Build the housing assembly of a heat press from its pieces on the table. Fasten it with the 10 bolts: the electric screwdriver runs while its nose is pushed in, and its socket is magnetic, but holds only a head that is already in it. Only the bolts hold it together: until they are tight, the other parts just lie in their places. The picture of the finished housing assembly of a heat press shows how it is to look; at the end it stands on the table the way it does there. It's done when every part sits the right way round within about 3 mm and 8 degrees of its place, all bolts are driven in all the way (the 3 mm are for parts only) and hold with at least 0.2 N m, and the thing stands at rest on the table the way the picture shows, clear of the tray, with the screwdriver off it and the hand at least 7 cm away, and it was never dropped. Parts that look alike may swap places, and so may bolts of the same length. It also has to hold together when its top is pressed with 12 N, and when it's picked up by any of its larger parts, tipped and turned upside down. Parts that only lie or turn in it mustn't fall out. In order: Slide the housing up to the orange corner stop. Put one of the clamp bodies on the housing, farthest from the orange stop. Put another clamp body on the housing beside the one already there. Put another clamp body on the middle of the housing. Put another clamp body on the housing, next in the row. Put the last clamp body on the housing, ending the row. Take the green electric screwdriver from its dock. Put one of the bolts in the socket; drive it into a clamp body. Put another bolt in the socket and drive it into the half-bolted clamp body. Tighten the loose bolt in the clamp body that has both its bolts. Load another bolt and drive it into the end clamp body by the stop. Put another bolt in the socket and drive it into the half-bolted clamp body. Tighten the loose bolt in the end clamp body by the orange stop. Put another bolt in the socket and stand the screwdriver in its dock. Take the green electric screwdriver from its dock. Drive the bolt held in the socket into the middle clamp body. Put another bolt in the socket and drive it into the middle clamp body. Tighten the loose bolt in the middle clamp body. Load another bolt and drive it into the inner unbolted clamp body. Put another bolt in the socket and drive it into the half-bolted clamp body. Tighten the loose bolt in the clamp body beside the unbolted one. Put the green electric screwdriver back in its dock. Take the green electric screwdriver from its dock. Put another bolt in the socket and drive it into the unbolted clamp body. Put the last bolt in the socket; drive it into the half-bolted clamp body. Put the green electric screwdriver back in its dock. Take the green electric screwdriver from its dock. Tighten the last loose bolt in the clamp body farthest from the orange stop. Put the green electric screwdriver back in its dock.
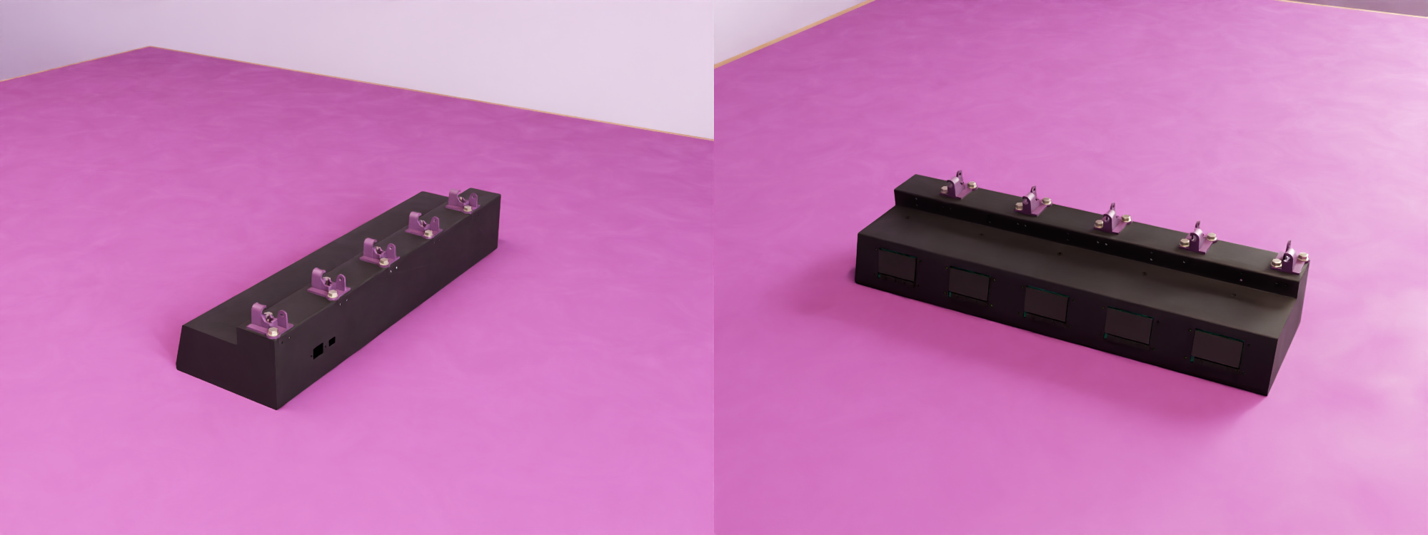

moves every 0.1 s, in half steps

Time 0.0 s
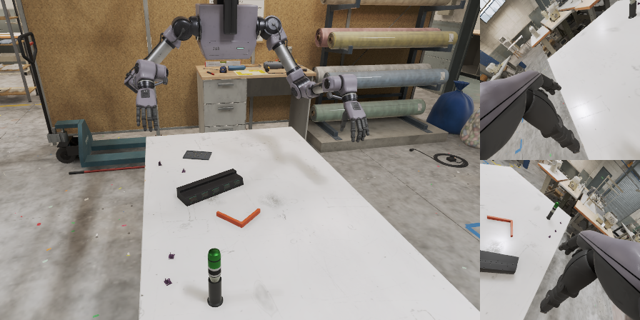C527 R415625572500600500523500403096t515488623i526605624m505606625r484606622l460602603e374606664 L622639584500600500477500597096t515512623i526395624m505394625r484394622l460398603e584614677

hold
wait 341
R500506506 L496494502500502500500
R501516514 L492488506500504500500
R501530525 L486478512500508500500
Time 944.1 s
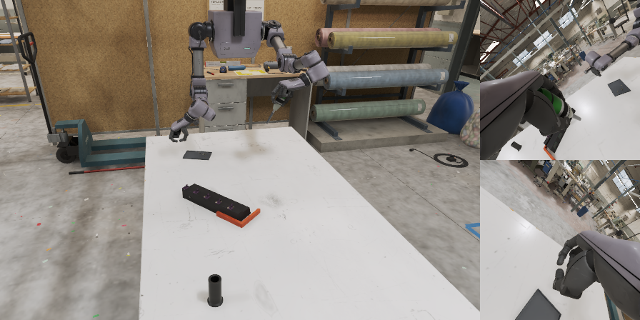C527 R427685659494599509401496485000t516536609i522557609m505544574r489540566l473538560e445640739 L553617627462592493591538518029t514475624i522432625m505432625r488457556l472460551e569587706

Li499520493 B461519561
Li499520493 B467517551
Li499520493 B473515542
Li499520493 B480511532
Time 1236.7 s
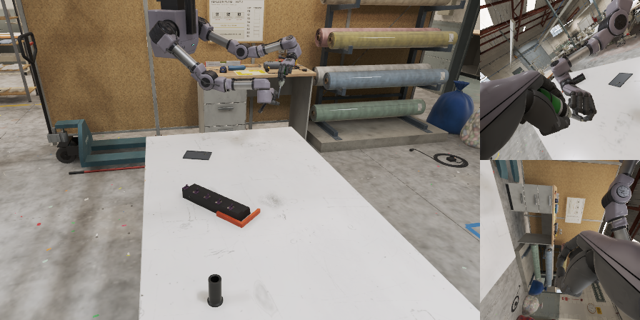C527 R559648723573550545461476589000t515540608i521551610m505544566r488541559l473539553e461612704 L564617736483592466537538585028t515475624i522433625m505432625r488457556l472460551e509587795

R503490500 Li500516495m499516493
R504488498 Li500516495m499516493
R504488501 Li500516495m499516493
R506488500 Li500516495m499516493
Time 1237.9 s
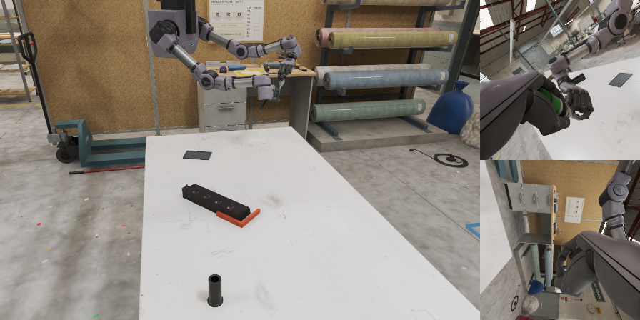C527 R561643724574550545461476589000t515540608i521551610m505544566r488541559l473539553e462612705 L564617736483592466537538585028t514475624i522433625m505432625r488457556l472460551e509587795

R500500500 Li500516495m499516493
Li500516495m499516493
Li500516495m499516493
Li500516495m499516493
Lt503470489i500516495m499516493
Li500516495m499516493
Li500516495m499516493
Li500516495m499516493
Li500516495m499516493
Li500516495m499516493
Li500516495m499516493
L501500501i500516495m499516493
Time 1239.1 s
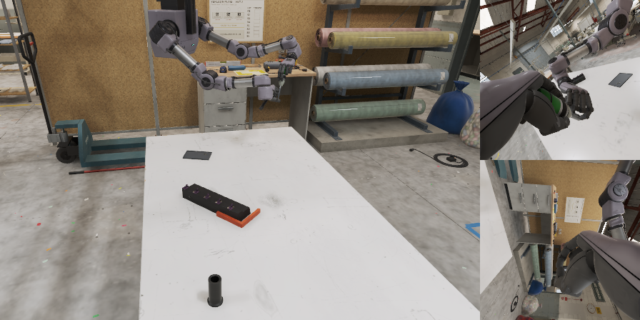C527 R560643724574550545461476589000t515540608i521551610m505544566r488541559l473539553e462612705 L564617736483592466537538585028t514475624i522433625m505432625r488457556l472460551e509587795

Lt504470489i500516495m499516493
L499500501501498501500i500516495m499516493
L499498501501496501500i500516495m499516493
L499498499501496501500i500516495m499516493
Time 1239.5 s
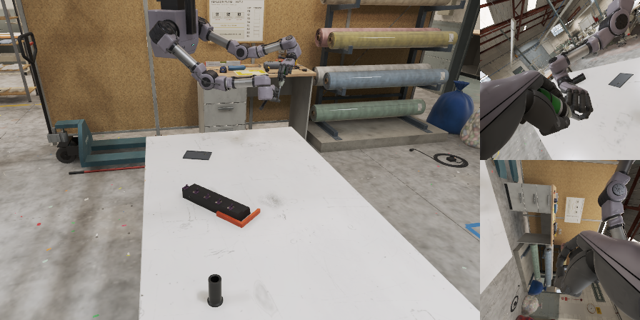C527 R560643724573550546461476589000t516540608i521551610m505544566r488541559l473539553e462612705 L564617736483592466535538585028t514475624i522433625m505432625r488457556l472460551e508589795

L500498497501494501500i500516495m499516493
L501498496500492503500i500516495m499516493
L501498499502492504500i500516495m499516493
Rt501504499 L503498500502492504500i500516495m499516493
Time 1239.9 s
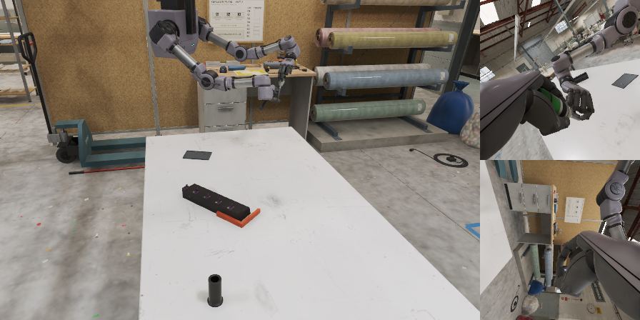C527 R560644723573550546461476589000t516540608i521551610m505544566r488541559l473539553e462612705 L564617736482592466530538588028t514475624i522433625m505432625r488457556l472460551e507591796

L503500500502492504500i500516495m499516493
L500500500502490504500i500516495m499516493
L499500499503486506500i500516495m499516493
Rt500504498 L499500499503482508500i500516495m499516493
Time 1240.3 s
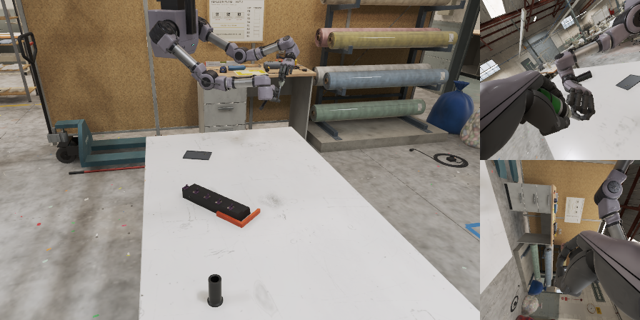C527 R560644724573550546461476589000t516540609i521551610m505544566r488541559l473539553e462612705 L564617735482592466521537590028t514475624i522433625m505432625r488457556l472460551e506594796

L499500499505478510500i500516495m499516493
L500500500506474511500i500516495m499516493
L500500497506472514500i500516495m499516493
Ri499495496 L501500499508468515500i500516495m499516493
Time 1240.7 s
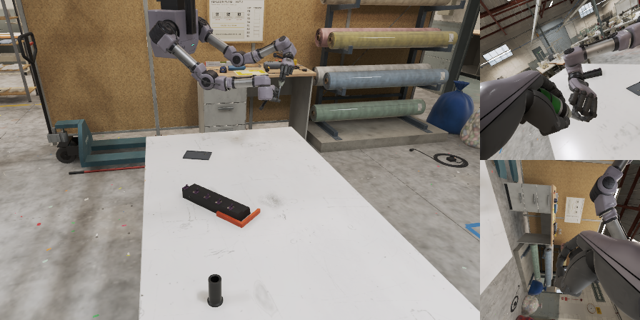C527 R560644724573550546461476589000t516540609i521551610m505544566r488541559l473539553e462612705 L564617735480592466501535594028t514475624i522433625m505432625r488457556l472460551e502600796

L501502499508466515500i500516495m499516493
Ri500495497r500500499 L501502499506468514500i500516495m499516493
L501500499506468514500t503469489i500516495m499516493
L501498499508468515500i500516495m499516493
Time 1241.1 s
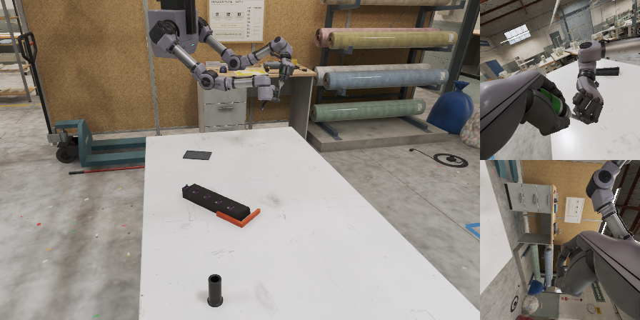C527 R560644724573550546461476589000t515540608i521551610m505544566r488541559l473539553e462612705 L564617735478591466474529592028t514475624i522433625m505432625r488457556l472460551e498606795

L501498499508466515500i500516495m499516493
Rr500500501 L503498497506466514500t504470489i500516495m499516493
Rt502504498 L503498497506468514500t504470490i500516495m499516493
L501496499506470514500i500516495m499516493
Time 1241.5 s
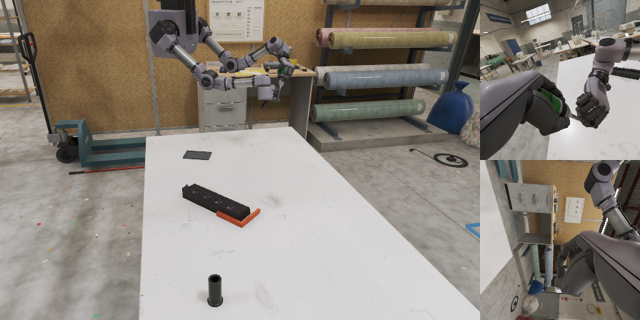C527 R560643723573550546461476589000t514540608i521551610m505544566r488541559l473539553e462612705 L564617735476590465449520584028t514475624i522433625m505433625r488457556l472460551e493609792

L501496499508472512500i500516495m499516493
L501498499506474511500t503471490i500515495m499515493
L500500500503480508500t503472491i500515496m499515494
Li500515496m499515494
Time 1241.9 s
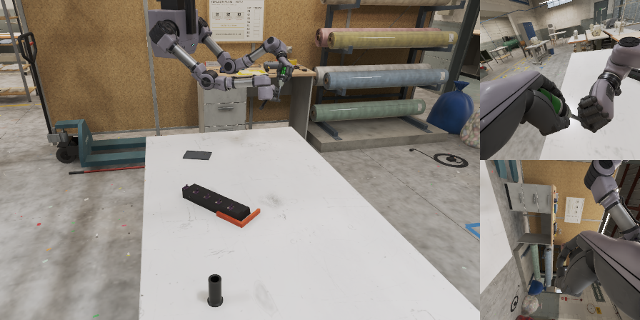C527 R560643723573550546461476589000t515540608i521551610m505544566r488541559l473539553e462612705 L564617735475590463433511573028t514475624i522433625m505432625r488457556l472460551e490610789

Lt504471490i500516495m499515493
L503498500i500515495m499515493
Lt503472491i500515495m499515494
Lt503471490i500515495m499515494
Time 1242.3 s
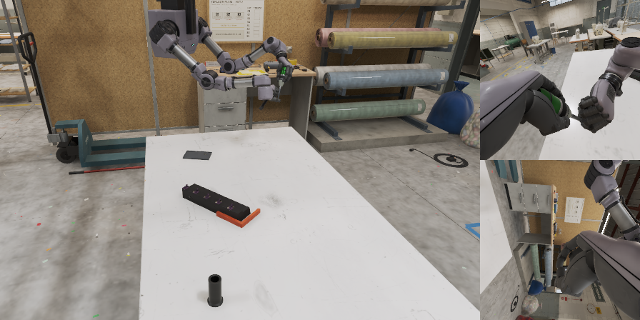C527 R560643724574550546461476589000t515540608i521551610m505544566r488541559l473539553e462612705 L565617735475590463432511573028t514475624i522433625m505433625r488457556l472460551e490610789

Lt503470490i500516495m499516494
Li500516495m499516494
L500496500i500516495m499516493
L500494500i500516495m499515493
L503494500t504471490i500515495m499515493
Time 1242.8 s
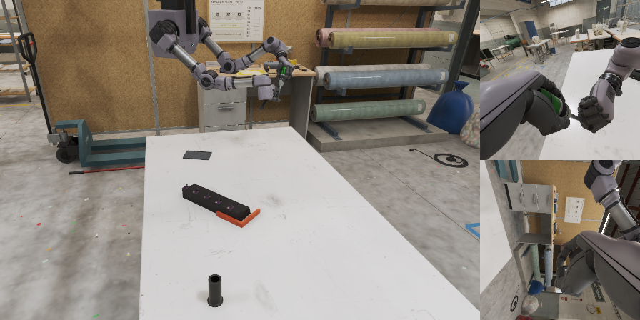C527 R560643724574550546461476589000t515540608i521551610m505544566r488541559l473539553e462612705 L564616735475590463432511573028t514475624i522433625m505432625r488457556l472460551e490610789

L503494500i500515495m499515493
L501494501i500515495m499515493
Lt504470490i500516495m499516493
Lt504469489i500516495m499516493
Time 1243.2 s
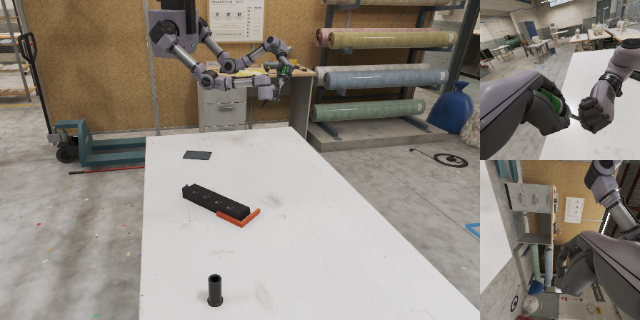C527 R560643724573550545461476589000t515540608i521551610m505544566r488541559l473539553e462612705 L565616735475590463432511573028t514475624i522433625m505432625r488457556l472460551e491610789

Li500517495m499516493
Li500516495m499516493
Li500516495m499516493
Li500516495m499516493
Lt504470489i500516495m499516493
Li500516495m499516493
Li500516495m499516493
L500500500i500516495m499516493
L499502501i500516495m499516493
L497500500i500516495m499516493
Li500516495m499516493
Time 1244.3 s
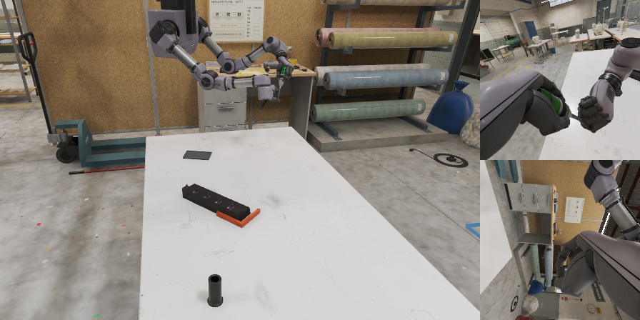C527 R560643724573550545461476589000t515540608i521551610m505544566r488541559l473539553e462612705 L564616735475590463432511573028t514475624i522433625m505432625r488457556l472460551e490610789

L503496497501502499500i500516495m499516493
L503498497500504497500i500516495m499516493
Rt503504498 L504498498500506497500i500516495m499516493
L504500501500506497500i500516495m499516493
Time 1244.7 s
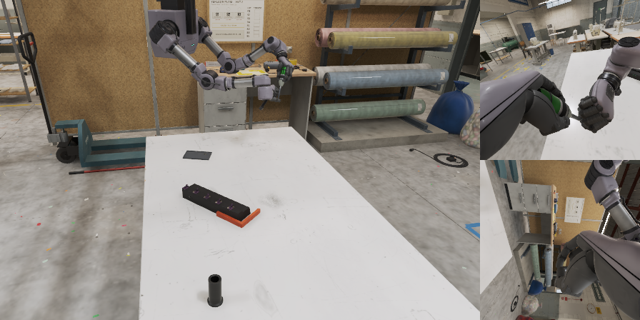C527 R560643724573550545461476589000t515540608i521551610m505544566r488541559l473539553e462612705 L565616734475590464435512575028t514475624i522433625m505432625r488457556l472460551e491609789

L503498503498506496500i500516495m499516493
L501500501497508497500i500516495m499516493
L499500501497508497500i500516495m499516493
L499500501498508496500i500516495m499516493
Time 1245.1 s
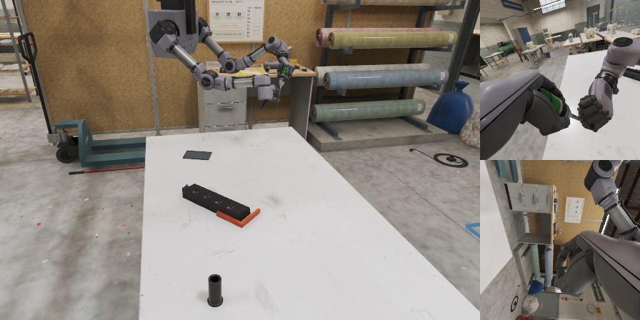C527 R560643724574550545461476589000t515540608i521551610m505544566r488541559l473539553e462612705 L565616735476590464440515578028t515475624i522433625m505432625r488457556l472460551e492609790

L497500500500510494500i500516495m499516493
L499500499498514493500i500516495m499516493
L500498500497518492500t503469489i500517495m499516493
L501498501495522490500i500517495m499516493
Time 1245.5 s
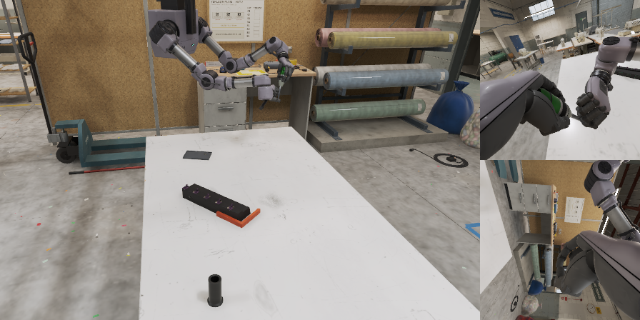C527 R560643724574550545461476589000t516540609i521551610m505544566r488541559l473539553e462612705 L564617735477591465450519584028t515475624i522433625m505432625r488457556l472460551e493609792

L501498501492526488500i500517495m499516493
L500498500494530486500t503470489i500516494m499516493
L500496500494532486500t503470490i500516495m499516494
Rt501504498 L501496501492532485500t503471490i500516495m499516494
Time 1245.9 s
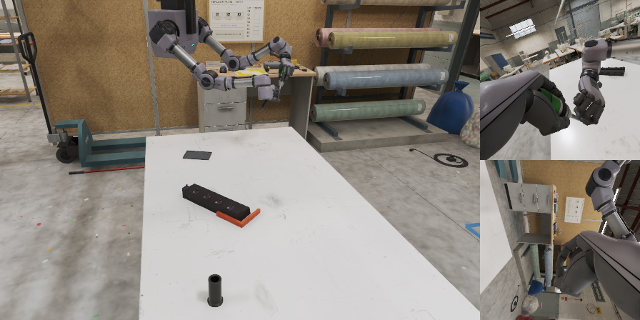C527 R560643723574550545461476589000t516540609i521551610m505544566r488541559l473539553e462612705 L564617735478591466473528592028t514475624i522433625m505432625r488457556l472460551e497606794

L501498501492532485500t504470489i500516495m499516493
L500498503493534483500t504470490i500516495m499516493
L500498503493532483500t503471490i500516495m499515493
L501498501494532486500i500516495m499515493
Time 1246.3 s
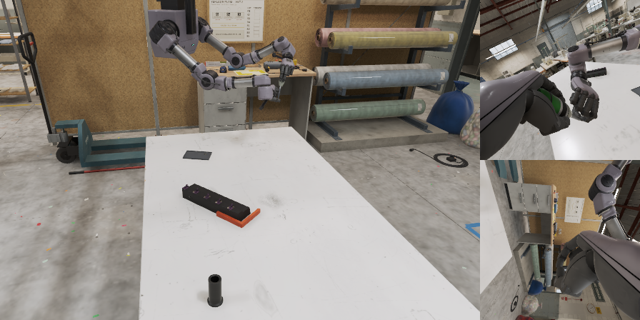C527 R560643724574550545461476589000t515540609i521551610m505544566r488541559l473539553e462612705 L564617735480592466500535594028t515475624i522433625m505432625r488457556l472460551e501601796

L501498501494532486500t503472491i500515496m499515494
L501498501495532485500t503471490i500516495m499516493
L500498500495530485500t503470489i500516495m499516493
L500498500495528488500t503471490i500516495m499516493
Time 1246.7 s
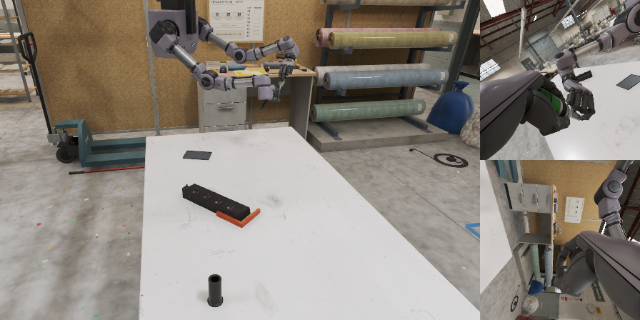C527 R560643724574550545461476589000t515540609i521551610m505544566r488541559l473539553e462612705 L564617735482592466525538589028t515475624i522433625m505432625r488457556l472460551e506593796

L500498503495526488500i500516495m499516493
L501498501497518492500t503470490i500516495
L500498500i500516495
Li500516495
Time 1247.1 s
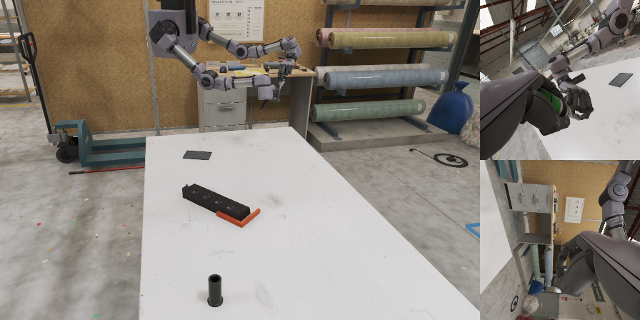C527 R560643724574550545461476589000t515540608i521551610m505544566r488541559l473539553e462612705 L564617735483592466537538585028t514475624i522433625m505432625r488457556l472460551e509587795

Li500516495
Li500516495m499516494
Li500516495m499516494
Li500516495m499516493
Lt503471490i500516495m499515493
L501496501t503472491i500515496m499515494
L500496503t503473491i500515495m499515494
L500494503t503471490i500516495m499515493
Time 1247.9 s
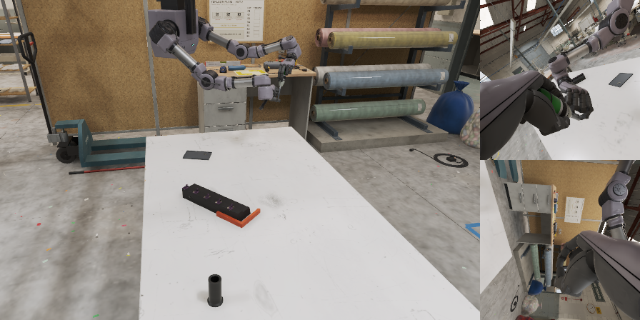C527 R560643724574550546461476589000t515540608i521551610m505544566r488541559l473539553e462612705 L564617735483592466536538585028t514475624i522432625m505432625r488457556l472460551e508588795

L500494503i500516495m499515493
L503494503i500516495m499516493
L503494503t504470490i500516495m499516493
Li500516495
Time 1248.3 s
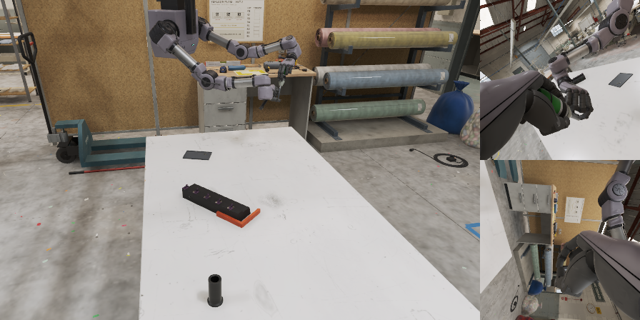C527 R561643724574550545461476589000t515540608i521551610m505544566r488541559l473539553e462612705 L564617736483592466536538585028t514475624i522433625m505432625r488457556l472460551e509588795

Li500516495m499516493
Lt504471490i500516495m499516493
Li500516495m499515493
Lt503472491i500515496m499515494
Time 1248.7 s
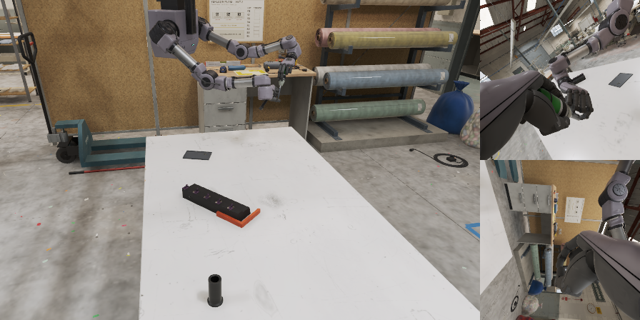C527 R560644723573550545461476589000t515541608i521550609m505544566r488541559l473539553e462612705 L564616736483592466536538585028t515475624i522433625m505432625r488457556l472460551e509588795

R501500501t501505498 Lt503470490i500516495m499516494
Ri500496497m500500499r500501499l500501499 Lt503470489i500516495m499516493
Rm500500498r500501498 Li500516495
Rt501504498i500497498l500501499 Lt503471490i500516495m499516494
Rt501503499 Lt504470490i500516495m499516494
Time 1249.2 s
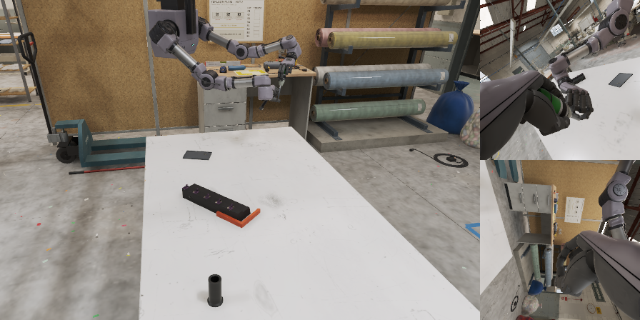C527 R560644724573550545461476589000t515541608i521550609m505544564r488542557l472540552e462612705 L564616736483593466536538585028t514475624i522433625m505432625r488457556l472460551e509588795

R500502500m500500501r500499501l500500501 Li500516495m499516494
Rt501502499i500498499m500500502l500499501 Lt503471490i500516495m499516493
R501504499m500500503r500499502l500499502 Li500516495m499515493
R500506497r500500502 Lt503472490i500515495m499515493
